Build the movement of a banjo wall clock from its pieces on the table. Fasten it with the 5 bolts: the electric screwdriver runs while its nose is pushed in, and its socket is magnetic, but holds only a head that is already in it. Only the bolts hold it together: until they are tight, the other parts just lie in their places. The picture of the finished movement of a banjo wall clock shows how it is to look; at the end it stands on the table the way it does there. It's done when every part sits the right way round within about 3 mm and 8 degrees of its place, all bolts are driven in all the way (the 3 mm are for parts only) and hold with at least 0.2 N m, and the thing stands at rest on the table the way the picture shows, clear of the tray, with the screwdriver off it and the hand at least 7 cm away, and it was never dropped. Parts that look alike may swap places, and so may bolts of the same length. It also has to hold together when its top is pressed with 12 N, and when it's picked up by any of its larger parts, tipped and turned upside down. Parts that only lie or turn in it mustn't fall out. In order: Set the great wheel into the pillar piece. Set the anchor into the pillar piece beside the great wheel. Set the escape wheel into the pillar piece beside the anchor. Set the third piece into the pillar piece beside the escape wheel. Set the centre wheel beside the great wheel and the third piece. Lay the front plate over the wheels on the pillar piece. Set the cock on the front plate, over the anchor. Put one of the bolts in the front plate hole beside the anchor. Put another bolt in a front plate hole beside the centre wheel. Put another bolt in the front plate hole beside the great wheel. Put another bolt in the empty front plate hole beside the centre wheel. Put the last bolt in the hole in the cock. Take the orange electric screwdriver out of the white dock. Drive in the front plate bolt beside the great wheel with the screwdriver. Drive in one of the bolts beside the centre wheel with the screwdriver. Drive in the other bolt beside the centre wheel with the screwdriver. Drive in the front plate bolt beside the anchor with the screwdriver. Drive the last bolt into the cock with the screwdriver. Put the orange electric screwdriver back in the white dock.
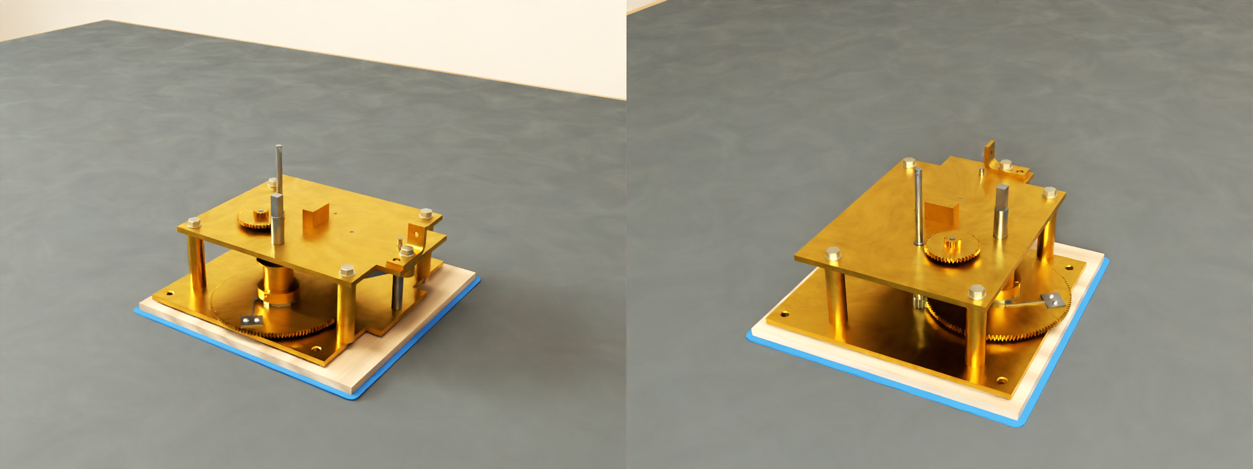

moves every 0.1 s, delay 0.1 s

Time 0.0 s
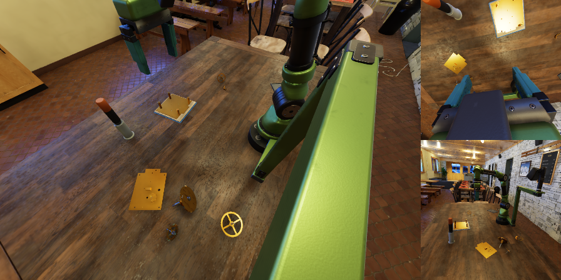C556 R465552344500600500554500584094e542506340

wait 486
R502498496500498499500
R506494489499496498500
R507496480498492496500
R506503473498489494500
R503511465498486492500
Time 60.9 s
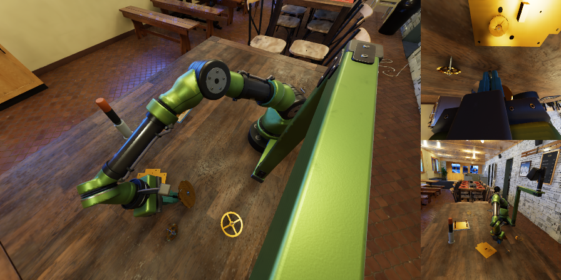C556 R471625272545589510478500598007e498545317

R495496524500519501500
R496497524500519501500
R498498523500519501500
R499499523500519500500
R499499522500518500500
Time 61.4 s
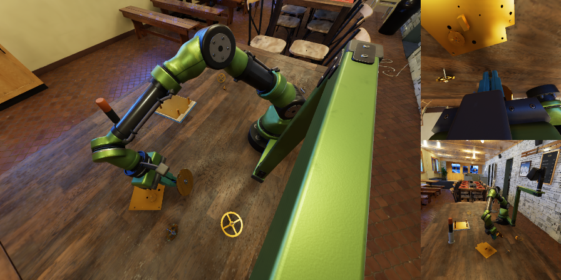C556 R468621284542590495513499599007e501536330

R500499522500518500500
R501499522500519500500
R501500522500519500500
R501501522499518499500
R501502521499518499500
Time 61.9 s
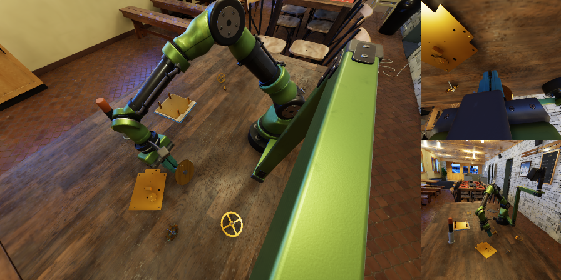C556 R468621296537591481546500589007e506529339

R501504521499519499500
R501505521499519499500
R503506521499519499500
R503506520499518499500
R504507518499516498500
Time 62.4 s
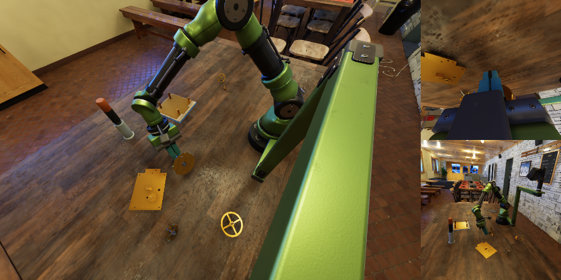C556 R469624307529590468574500567007e511524347

R503509515499513498500e504499514
R502510511499509499500
R501509506499506500500
R501504503
hold
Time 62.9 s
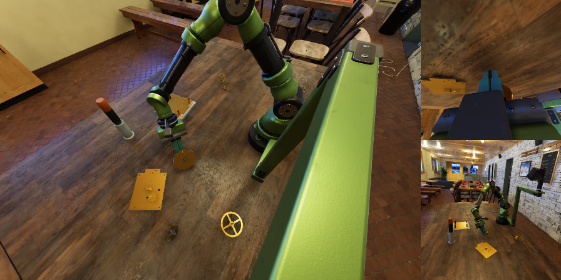C556 R470629315522589460588500547007e513524353

hold
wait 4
R500500500
R500501500500500499500
R500501500500499498500
R500502501500499498500
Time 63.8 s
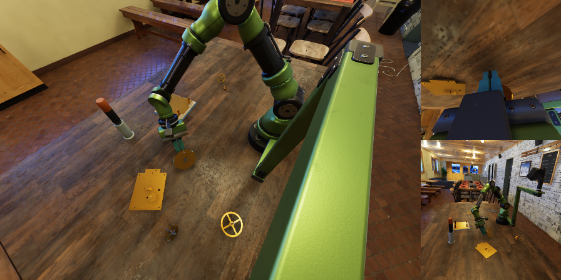C556 R471630316521589460589500546007e512524353

R500502501500499498500
R500502501
R500501500500500499500
hold
hold
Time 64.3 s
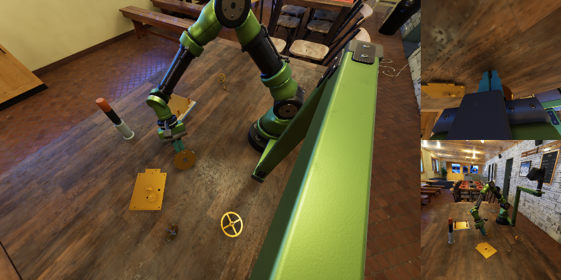C556 R471631316524589461588497547007e511526353

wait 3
R500501500
R500502500
R500503500
R500503500
R500503500
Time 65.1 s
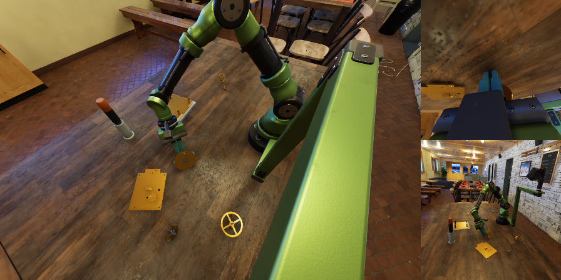C556 R471632316524589461588497547007e510526353

R500503500
R500503500
R500502500
R500502500
R500502500
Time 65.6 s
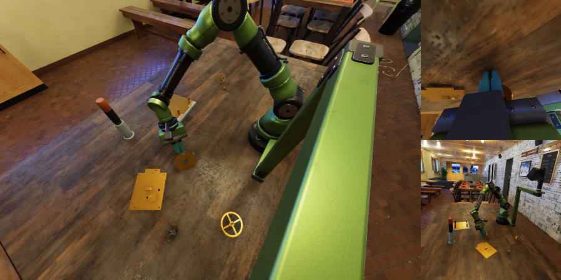C556 R471633316524589460588497547007e509527353

R500499500
hold
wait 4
R500500500500500500514
R500500500500500500507
hold
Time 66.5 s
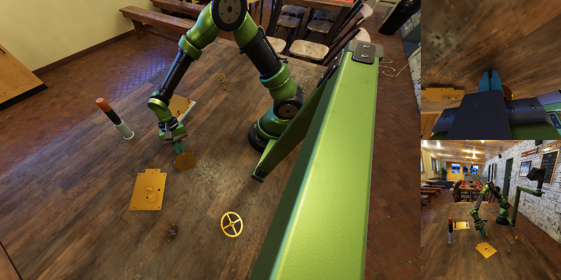C556 R471633316524589461588497547007e509527353

hold
hold
hold
R500498501
R498493503
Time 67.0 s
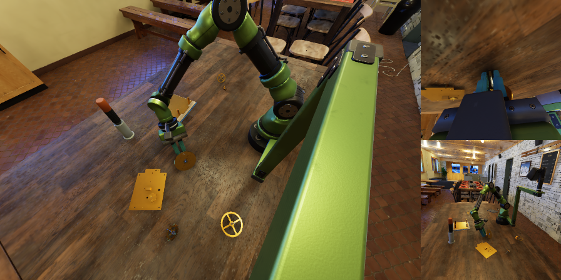C556 R471633316524589460588497547014e509527353

R497488505500500500504
R497483506
R497479505500500500522
R498474503
R499474502500500500526
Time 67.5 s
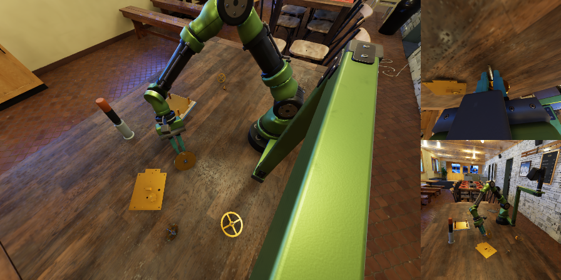C556 R469626318524589460588497547018e513524353

R499480501
R499488501
R500494500
R500498500
hold
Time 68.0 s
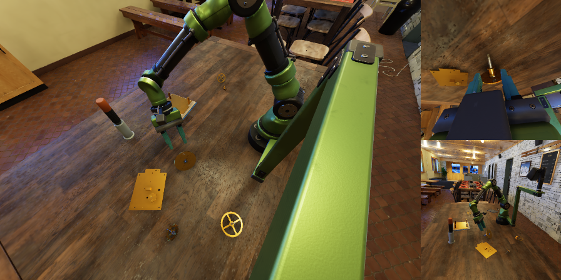C556 R469617319524589461588497547044e517520352

hold
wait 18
R500501501498500499500
R499502502495500498500
R498504504491500496500
R498507505488500495500
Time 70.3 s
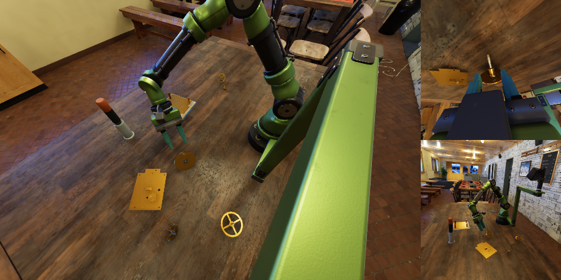C556 R468618320526586456588497547044e516521354

R498508506486501494500
R498508507484501493500
R497508508483501492500
R496508508483501492500
R496507507484500493500
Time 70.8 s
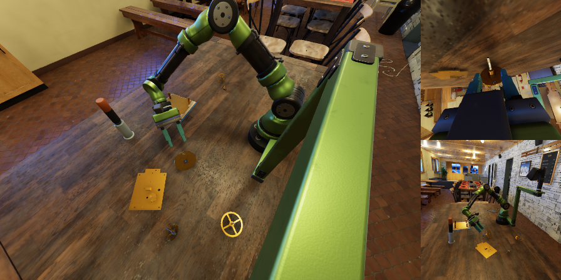C556 R467621323534569436589499546044e508533365

R496506507486500494500
R497505506489501495500
R498504504492501496500
R499502502495500498500
hold
